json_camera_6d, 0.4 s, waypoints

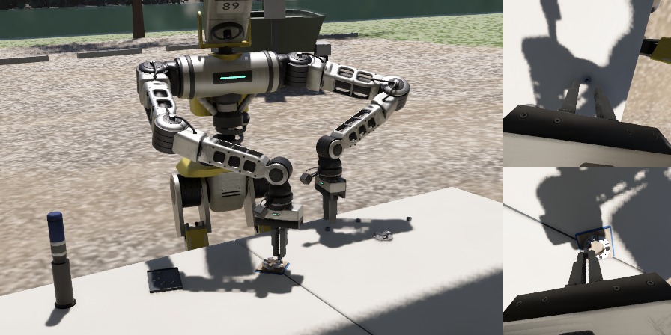R 70 210 1550, 2 96 27, -94 -7 33, 7. L 226 145 1795, 3 96 27, -30 -25 92, 28. Base. Camera 1435, -3 -96 -27
{"right": {"position": [0.070, 0.210, 1.550], "rotation": [-0.339, 0.263, -0.903, -0.940, -0.070, 0.333], "gripper": 0.007}, "left": {"position": [0.226, 0.145, 1.795], "rotation": [-0.953, 0.110, -0.282, -0.301, -0.248, 0.921], "gripper": 0.028}, "base": [0.000, 0.000, 0.000]}

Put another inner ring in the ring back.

{"right": {"position": [0.072, 0.219, 1.553], "rotation": [-0.339, 0.266, -0.903, -0.940, -0.061, 0.335], "gripper": 0.000}, "left": {"position": [0.226, 0.163, 1.798], "rotation": [-0.953, 0.110, -0.282, -0.301, -0.249, 0.921], "gripper": 0.028}, "base": [0.000, 0.000, 0.000]}
